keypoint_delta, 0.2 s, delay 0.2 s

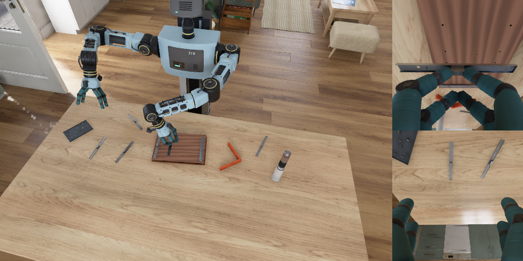R -524 880 905, -10 88 -46, 98 -1 -22, 112, tips 19 -66 131, 19 66 131, -19 66 131, -19 -66 131. L -125 1044 795, 41 91 -3, 9 -1 100, 13, tips 18 14 131, 19 -15 131, -19 -6 130, -19 6 130. Base. Camera 1166, 0 77 64, 100 1 0

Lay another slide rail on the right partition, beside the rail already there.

R500501499500500501500500501t500500500i500500500m500500500r500500500 L500501498500500488502500513t500494497i500510496m500508496r500492496 B475452500
